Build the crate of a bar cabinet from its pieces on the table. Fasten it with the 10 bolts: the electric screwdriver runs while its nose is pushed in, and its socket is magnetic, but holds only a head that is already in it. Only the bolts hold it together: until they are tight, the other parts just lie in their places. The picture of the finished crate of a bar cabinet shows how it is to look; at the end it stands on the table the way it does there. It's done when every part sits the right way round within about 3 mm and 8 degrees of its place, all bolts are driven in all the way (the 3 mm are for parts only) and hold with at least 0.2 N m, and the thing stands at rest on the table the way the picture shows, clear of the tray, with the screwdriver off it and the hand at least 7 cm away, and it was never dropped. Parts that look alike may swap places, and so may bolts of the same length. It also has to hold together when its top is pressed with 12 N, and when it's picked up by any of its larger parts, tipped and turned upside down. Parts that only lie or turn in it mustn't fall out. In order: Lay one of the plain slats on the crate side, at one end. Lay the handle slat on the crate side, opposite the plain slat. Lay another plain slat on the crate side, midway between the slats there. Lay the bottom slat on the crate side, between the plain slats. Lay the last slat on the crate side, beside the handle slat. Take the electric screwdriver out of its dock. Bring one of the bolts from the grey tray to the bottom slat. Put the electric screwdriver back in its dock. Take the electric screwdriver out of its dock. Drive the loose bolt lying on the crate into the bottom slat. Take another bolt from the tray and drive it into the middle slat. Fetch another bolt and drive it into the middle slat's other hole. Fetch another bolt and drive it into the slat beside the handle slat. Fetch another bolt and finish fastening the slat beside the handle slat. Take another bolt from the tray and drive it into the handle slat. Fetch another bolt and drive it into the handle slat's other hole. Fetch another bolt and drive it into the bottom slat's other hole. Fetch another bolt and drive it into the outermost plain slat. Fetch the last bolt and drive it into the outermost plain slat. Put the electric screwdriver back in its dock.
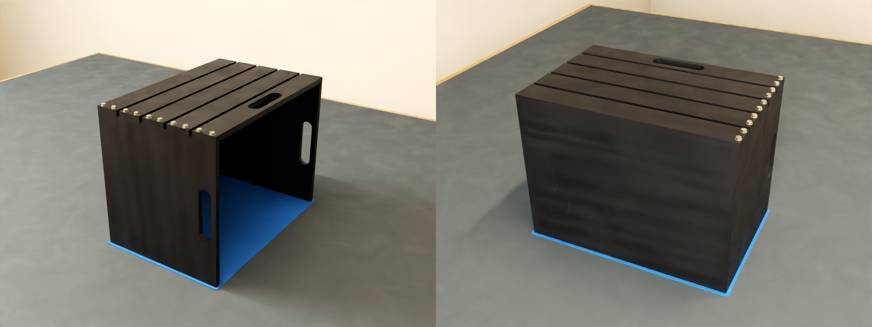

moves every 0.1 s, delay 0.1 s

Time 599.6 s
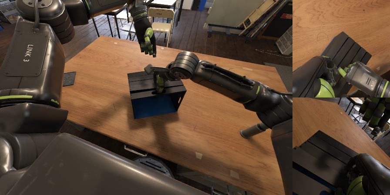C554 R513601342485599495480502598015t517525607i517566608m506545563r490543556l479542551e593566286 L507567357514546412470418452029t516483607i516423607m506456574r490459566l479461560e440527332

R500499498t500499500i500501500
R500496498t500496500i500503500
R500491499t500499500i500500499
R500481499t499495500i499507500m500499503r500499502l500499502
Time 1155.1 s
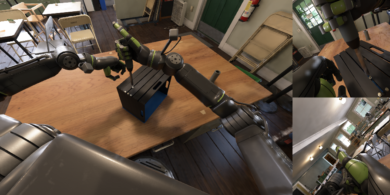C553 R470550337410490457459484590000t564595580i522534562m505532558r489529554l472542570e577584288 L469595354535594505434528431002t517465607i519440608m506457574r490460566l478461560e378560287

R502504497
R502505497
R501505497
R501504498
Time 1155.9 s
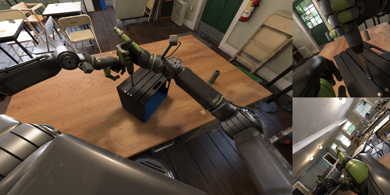C553 R471554336410491457459483590000t564595580i522534562m506532558r489529554l472542570e577587287 L469595354535594505434528431002t517465607i519440608m506457574r490460566l478461560e378560287

hold
hold
hold
hold
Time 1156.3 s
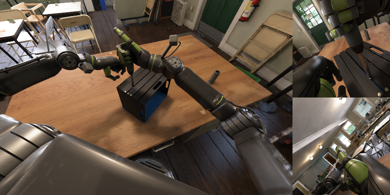C553 R471554336410491457459483590000t564595580i522534562m506532558r489529554l472542570e578586287 L469595354535594505434528431002t517465607i519440608m506457574r490460566l478461560e378560287

hold
hold
hold
hold
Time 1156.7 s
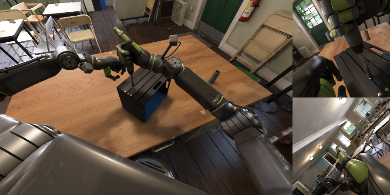C553 R471554336410491457459483590000t564595580i522534562m506532558r489529554l472542570e578586287 L469595354535594505434528431002t517465607i519440608m506457574r490460566l478461560e378560287

hold
hold
hold
hold
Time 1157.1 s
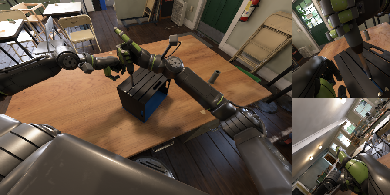C553 R471554336410491457459483590000t564595580i522534562m506532558r489529554l472542570e578586287 L469595354535594505434528431002t517465607i519440608m506457574r490460566l478461560e378560287

hold
hold
hold
hold
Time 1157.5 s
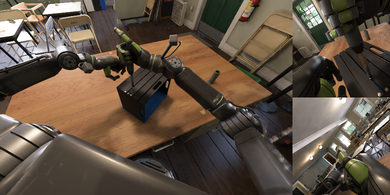C553 R471554336410491457459483590000t564595580i522534562m506532558r489529554l472542570e578586287 L469595354535594505434528431002t517465607i519440608m506457574r490460566l478461560e378560287

hold
hold
hold
hold
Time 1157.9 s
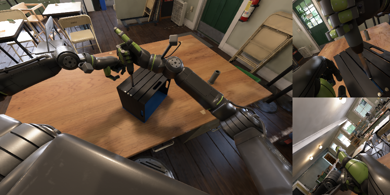C553 R471554336410491457459483590000t564595580i522534562m506532558r489529554l472542570e578586287 L469595354535594505434528431002t517465607i519440608m506457574r490460566l478461560e378560287

hold
hold
hold
hold
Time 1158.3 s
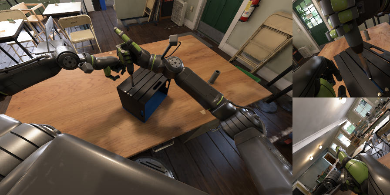C553 R471554336410491457459483590000t564595580i522534562m506532558r489529554l472542570e578586287 L469595354535594505434528431002t517465607i519440608m506457574r490460566l478461560e378560287

hold
hold
hold
hold
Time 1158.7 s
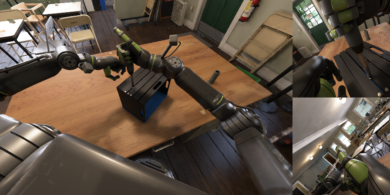C553 R471554336410491457459483590000t564595580i522534562m506532558r489529554l472542570e578586287 L469595354535594505434528431002t517465607i519440608m506457574r490460566l478461560e378560287

hold
hold
hold
hold
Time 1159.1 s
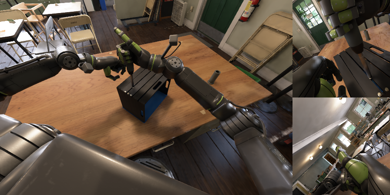C553 R471554336410491457459483590000t564595580i522534562m506532558r489529554l472542570e578586287 L469595354535594505434528431002t517465607i519440608m506457574r490460566l478461560e378560287

R501500499
R500499500
R500498500
R500497499
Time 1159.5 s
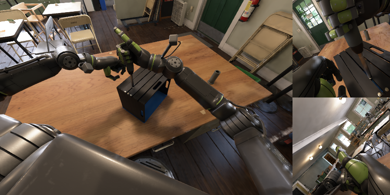C553 R470554337410491457459483590000t564595580i522534562m506532558r489529554l472542570e577586287 L469595354535594505434528431002t517465607i519440608m506457574r490460566l478461560e378560287

hold
hold
R500497497
R500498497
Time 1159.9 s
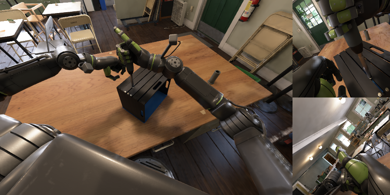C554 R470554337410491457459484590000t564595580i522534562m506532558r489529554l472542570e577586287 L469595354535594505434528430002t517465607i519440608m506457574r490460566l478461560e378560287

R500499498
R501500499
R501500499
hold
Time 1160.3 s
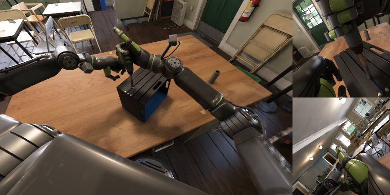C553 R470554337410490457459484590000t564595580i522534562m506532558r489529554l472542570e577586287 L469595354535594505434528431002t517465607i519440608m506457574r490460566l478461560e378560287

hold
hold
hold
hold
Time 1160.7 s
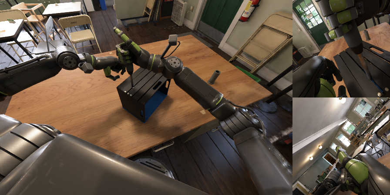C553 R470554337410491457459483590000t564595580i522534562m506532558r489529554l472542570e577586287 L469595354535594505434528431002t517465607i519440608m506457574r490460566l478461560e378560287

hold
hold
hold
hold
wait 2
